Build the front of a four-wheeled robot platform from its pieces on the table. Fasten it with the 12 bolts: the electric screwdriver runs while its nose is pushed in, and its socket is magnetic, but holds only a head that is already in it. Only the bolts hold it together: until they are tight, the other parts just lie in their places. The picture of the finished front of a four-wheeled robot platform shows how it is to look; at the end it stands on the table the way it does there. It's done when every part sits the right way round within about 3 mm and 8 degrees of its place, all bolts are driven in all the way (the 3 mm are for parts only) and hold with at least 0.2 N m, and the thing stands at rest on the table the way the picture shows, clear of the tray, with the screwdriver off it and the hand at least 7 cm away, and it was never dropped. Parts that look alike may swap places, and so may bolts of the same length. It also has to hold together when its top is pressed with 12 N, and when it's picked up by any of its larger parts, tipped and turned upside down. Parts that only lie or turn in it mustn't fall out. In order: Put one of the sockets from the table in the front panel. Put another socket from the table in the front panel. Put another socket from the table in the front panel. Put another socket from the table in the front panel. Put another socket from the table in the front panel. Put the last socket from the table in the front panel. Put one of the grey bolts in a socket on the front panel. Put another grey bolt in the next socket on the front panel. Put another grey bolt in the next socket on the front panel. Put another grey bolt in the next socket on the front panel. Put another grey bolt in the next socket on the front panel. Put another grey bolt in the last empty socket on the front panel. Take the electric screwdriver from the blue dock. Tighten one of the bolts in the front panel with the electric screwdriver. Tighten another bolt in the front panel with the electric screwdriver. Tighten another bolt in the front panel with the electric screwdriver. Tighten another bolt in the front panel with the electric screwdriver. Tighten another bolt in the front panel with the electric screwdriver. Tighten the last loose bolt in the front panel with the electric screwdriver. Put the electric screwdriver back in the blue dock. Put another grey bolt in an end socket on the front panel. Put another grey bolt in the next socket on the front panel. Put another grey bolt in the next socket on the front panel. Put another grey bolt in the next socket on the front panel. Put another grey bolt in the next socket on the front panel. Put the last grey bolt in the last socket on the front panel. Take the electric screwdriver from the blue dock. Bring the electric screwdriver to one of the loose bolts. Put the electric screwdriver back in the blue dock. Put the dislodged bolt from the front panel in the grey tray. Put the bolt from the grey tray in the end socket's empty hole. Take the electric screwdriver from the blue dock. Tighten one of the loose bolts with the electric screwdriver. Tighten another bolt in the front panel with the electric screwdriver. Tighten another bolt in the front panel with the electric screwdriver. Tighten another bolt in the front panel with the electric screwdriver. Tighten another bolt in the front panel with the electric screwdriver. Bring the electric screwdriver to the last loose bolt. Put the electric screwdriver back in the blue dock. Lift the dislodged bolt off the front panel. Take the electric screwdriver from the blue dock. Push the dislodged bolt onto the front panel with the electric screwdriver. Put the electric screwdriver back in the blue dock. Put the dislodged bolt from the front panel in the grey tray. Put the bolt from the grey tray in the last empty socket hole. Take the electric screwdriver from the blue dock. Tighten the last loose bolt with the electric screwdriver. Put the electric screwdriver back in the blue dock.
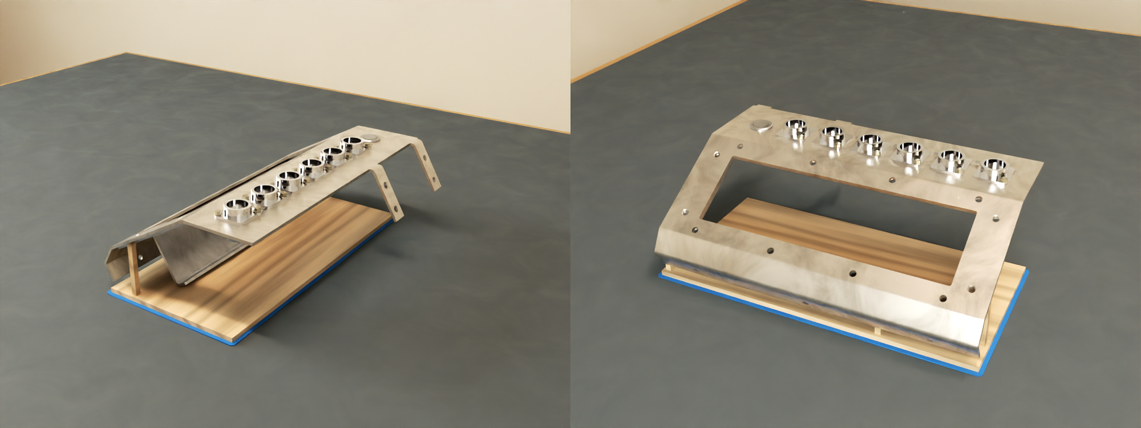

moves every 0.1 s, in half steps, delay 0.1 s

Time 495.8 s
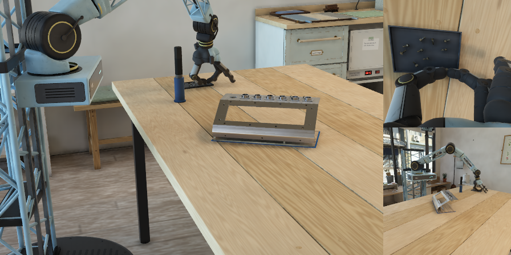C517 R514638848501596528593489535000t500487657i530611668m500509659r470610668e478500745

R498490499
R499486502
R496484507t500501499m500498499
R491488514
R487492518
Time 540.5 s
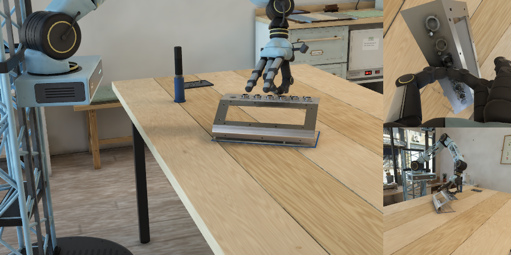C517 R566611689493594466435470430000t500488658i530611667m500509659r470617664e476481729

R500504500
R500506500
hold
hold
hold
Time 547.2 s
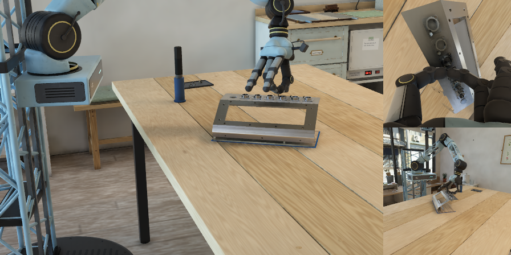C517 R566610689494594466435471430000t500488658i530611667m500509659r470617664e475480728

hold
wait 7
R500502500
R500504500
hold
R501502498
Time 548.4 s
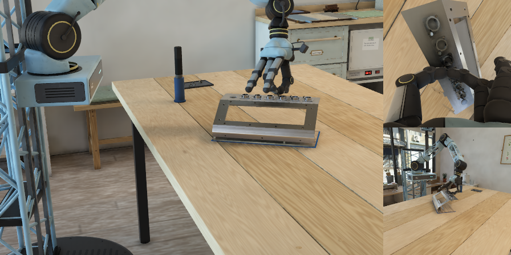C517 R566611689494594466435471430000t500488658i530611667m500509659r470617664e475480729

R501502498
R501504498
hold
hold
hold
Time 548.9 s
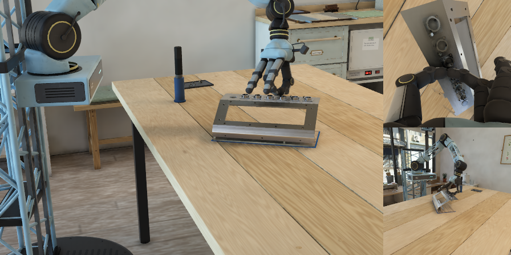C517 R566612689494594466435471430000t500488658i530611667m500509659r470617664e476481729

hold
hold
hold
hold
hold
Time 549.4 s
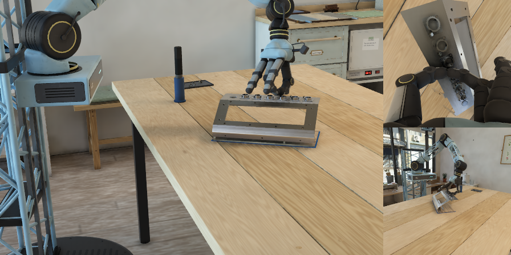C517 R566612689494594466435471430000t500488658i530611667m500509659r470617664e476481729

hold
R500502500
hold
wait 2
Rm500499500
Rt500499500m500501500
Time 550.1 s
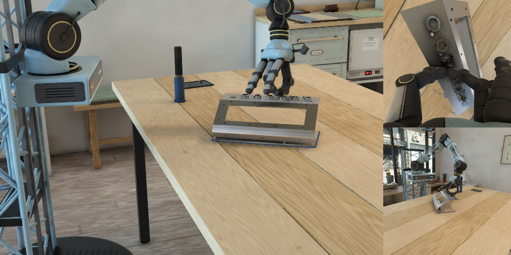C517 R566612689494594466435471430000t500488658i530611667m500509659r470617664e476481729

hold
Rt500497500i500505497m500503500r500503498
Ri500509493m500503500r500505496
Ri500510492r500506495
Ri500508493
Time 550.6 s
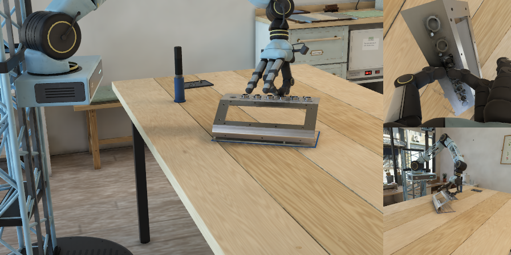C517 R566612689494594466435471430003t500485658i530617663m500512660r470619662e476481729

Ri500506495r500504496
hold
R498496499r500502498
R500492500
R500488500t500498500m500502500r500503497
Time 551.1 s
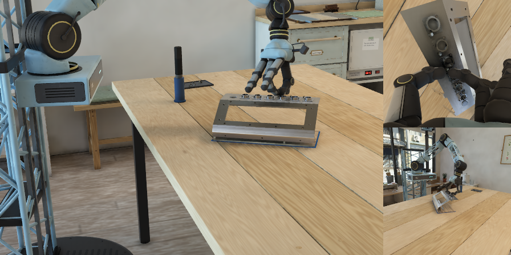C517 R566612689494594466435471430004t500485658i530624657m500513660r470621661e476481729

R501486498i500501500r500505496
R501486498
R500492500
hold
hold
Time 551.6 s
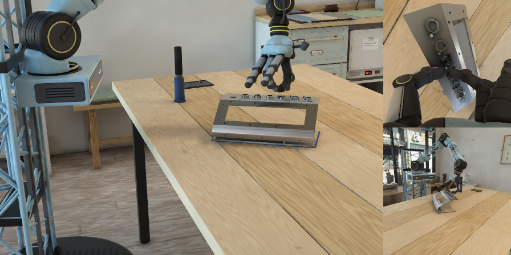C517 R566609689494594466435471430008t500483658i530625657m500514660r470623658e475479728

R500498500
hold
hold
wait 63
R495492512
R487480528
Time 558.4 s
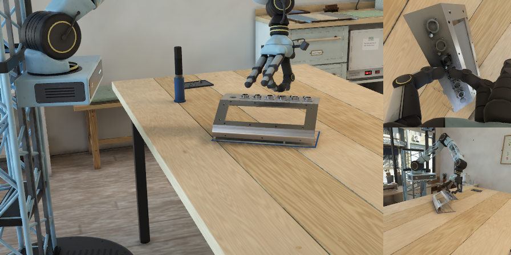C517 R566609689494594466435471430008t500483658i530625657m500514660r470623658e475479728

R479476556
R473480582503498500500e464482522
R469488594503488500500
R463490591504474501500
R461490593506464502500
